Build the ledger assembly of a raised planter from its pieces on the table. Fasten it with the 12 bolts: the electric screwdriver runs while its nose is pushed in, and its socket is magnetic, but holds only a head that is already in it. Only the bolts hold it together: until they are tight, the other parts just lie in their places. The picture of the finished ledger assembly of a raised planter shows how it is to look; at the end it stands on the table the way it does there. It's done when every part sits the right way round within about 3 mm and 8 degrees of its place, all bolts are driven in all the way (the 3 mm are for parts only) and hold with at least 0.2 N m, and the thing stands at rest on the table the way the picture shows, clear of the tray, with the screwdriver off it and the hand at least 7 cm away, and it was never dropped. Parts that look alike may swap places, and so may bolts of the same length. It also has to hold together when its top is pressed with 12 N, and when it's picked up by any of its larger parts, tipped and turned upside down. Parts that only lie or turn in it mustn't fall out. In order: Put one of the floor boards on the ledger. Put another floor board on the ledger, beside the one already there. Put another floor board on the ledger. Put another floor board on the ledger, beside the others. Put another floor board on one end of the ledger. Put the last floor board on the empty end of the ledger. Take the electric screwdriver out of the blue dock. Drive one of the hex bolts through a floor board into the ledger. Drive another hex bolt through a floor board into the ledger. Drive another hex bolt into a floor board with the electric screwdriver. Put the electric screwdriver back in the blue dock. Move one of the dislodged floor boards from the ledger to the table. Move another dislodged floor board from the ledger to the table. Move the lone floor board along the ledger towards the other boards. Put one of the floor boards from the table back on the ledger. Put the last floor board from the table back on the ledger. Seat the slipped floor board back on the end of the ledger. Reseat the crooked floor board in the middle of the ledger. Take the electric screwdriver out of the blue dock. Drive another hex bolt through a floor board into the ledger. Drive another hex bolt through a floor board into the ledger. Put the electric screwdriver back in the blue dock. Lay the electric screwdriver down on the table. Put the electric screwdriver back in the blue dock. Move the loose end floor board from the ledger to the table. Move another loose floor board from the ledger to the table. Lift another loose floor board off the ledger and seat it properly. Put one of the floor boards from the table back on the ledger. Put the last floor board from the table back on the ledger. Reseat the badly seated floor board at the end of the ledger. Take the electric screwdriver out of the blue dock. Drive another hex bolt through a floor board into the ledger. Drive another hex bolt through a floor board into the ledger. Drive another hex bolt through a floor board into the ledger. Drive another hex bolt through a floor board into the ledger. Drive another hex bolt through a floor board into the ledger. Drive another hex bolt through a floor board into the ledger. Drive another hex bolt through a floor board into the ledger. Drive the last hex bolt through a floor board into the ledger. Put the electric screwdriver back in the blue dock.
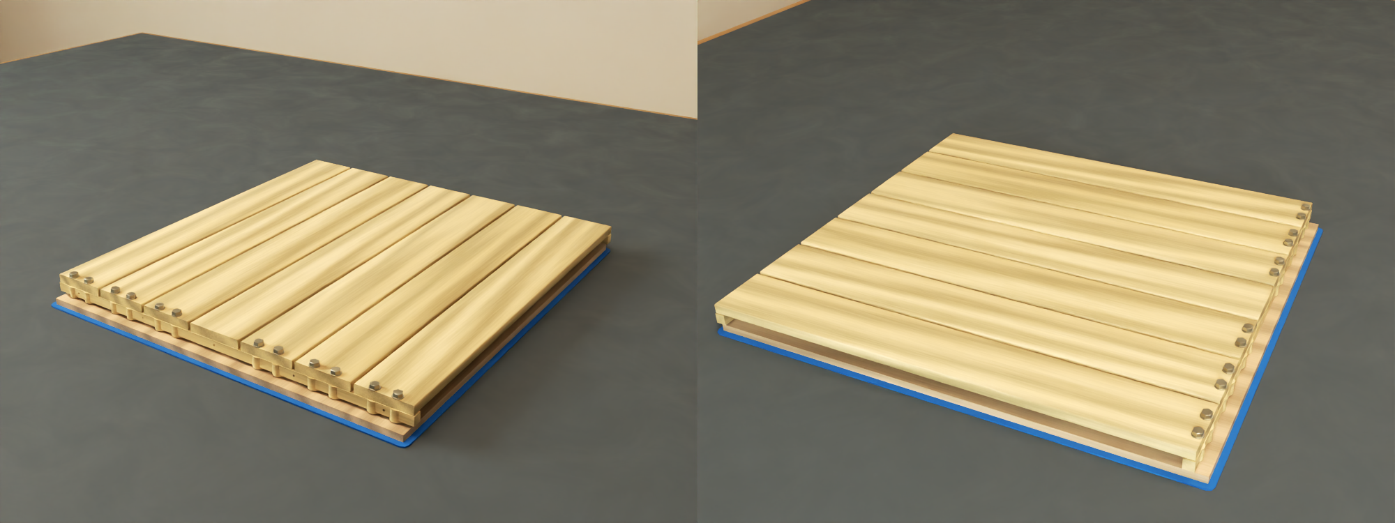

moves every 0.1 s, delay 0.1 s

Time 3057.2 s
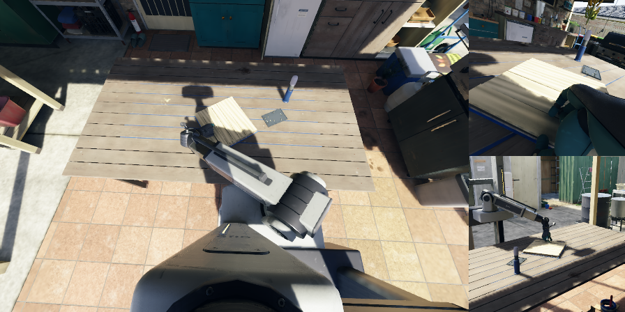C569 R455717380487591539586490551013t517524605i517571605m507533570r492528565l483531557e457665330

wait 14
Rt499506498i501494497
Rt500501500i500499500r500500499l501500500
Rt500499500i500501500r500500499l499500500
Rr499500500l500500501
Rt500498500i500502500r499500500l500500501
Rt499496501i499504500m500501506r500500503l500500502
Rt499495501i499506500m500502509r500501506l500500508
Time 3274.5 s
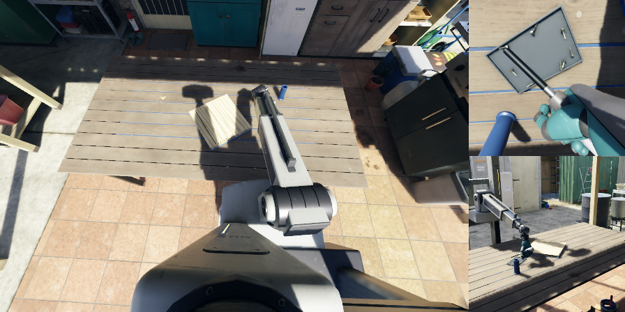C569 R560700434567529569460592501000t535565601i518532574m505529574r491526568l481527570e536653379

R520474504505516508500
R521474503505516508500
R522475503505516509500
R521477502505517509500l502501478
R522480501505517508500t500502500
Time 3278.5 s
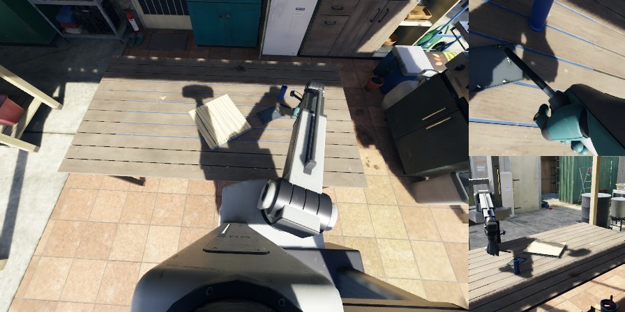C569 R588704384466578447546563563000t535565602i518532574m505529574r491526568l481527570e587642369

R486503493495516509500
R485503494495516509500
R484503495494515509500
R484504496494515509500
R484505497493515509500
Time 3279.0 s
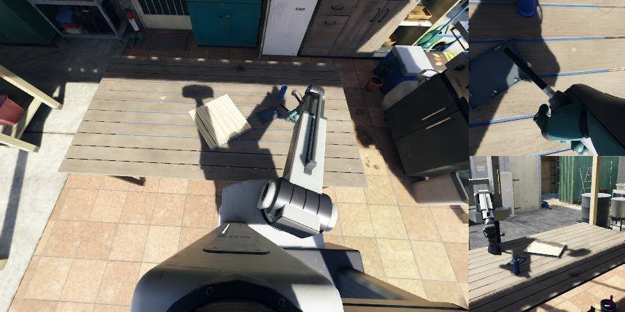C569 R577706381436563455549578539000t535565602i518532574m505529574r491526568l481527570e588646368

R485505498493515509500
R485504500493515509500
R485503501492515510500
R486503501492514510500r500502483
R487503501492513510500
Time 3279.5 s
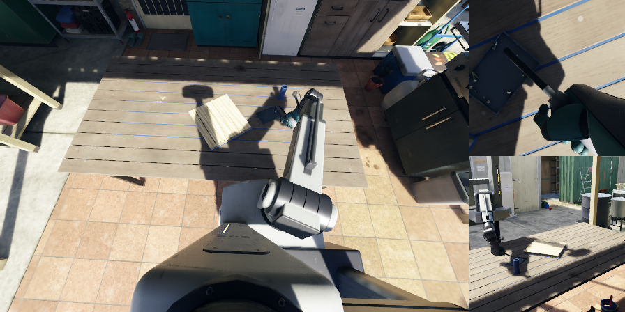C569 R569708381418545466543589516000t535565602i518532574m505529574r491526568l481527570e591652368

R488503503491513510500
R488503505490513510500
R489502506490512510500
R490501506490511510500
R493503505491510509500
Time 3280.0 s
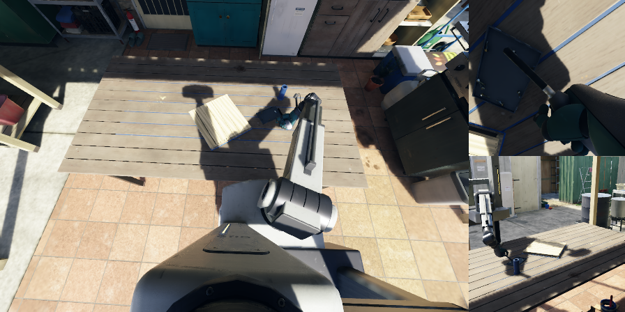C569 R562708384405523481525596490000t535565602i518532574m505529574r492526568l481527570e594661371

R496504505493508507500
R498502503496504504500
Rl502501478
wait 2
R500500501
hold
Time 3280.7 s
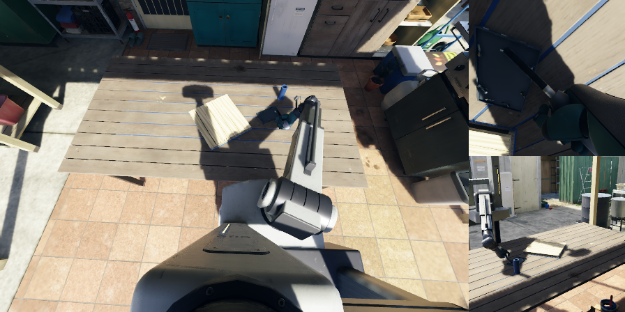C569 R561709385402515487517597482000t535565602i518532574m505529574r492526568l481527569e595664372

hold
hold
hold
Rl501500478
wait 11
R501501501
R501503502
R501504502r500502484
R500503502
R500502501
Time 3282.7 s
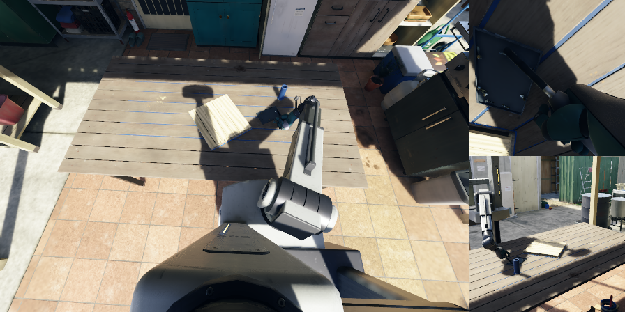C569 R561711386402515487517597482000t535565602i518532574m505529574r492526568l481527569e596666373

R500502500
R500502500
hold
Rl502501478
hold
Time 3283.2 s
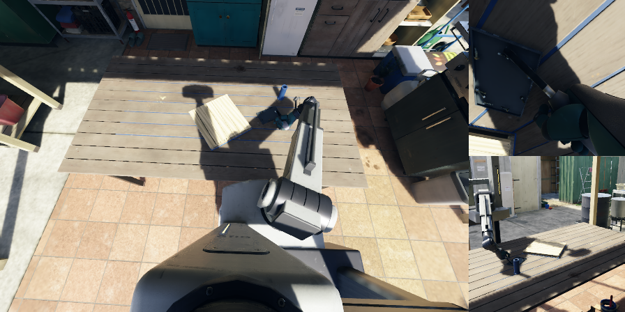C569 R561711385402515487517597482000t535565602i518532574m505529574r491526568l481527569e596667373

hold
Rr499502484
hold
hold
hold
Rl501500478
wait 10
Rr500503484
R500499500
R499499499
R498499498
R498500498
R498500499
R498500499l502501478
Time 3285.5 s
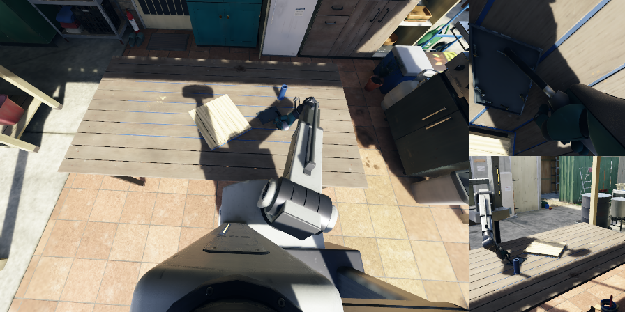C569 R560711385402515487517597482000t535565602i518532574m505529574r492526568l481527569e595666372

R498500499
R498500499t499503498
R497500499r500502484
R497500499
R497500499t499502499
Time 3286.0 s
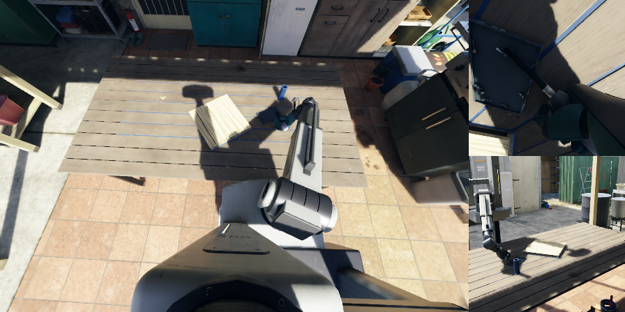C569 R558712384402515487517597482000t535566601i518532574m505529574r492526568l481528569e593667371

R497500500
Rr499502484l501500478
hold
hold
hold
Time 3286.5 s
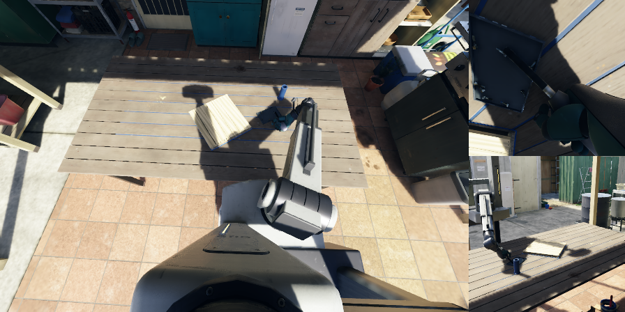C569 R557712383402515487517597482000t535565602i518532574m505529574r492526568l481527569e593667371

hold
hold
hold
Rt499501500
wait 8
Rt498502499
hold
hold
Rr500502484
hold
hold
hold
R500500500t499502498
R499500500
R499500499
R498500499
R498499499
R498499500
R498500500t499501500
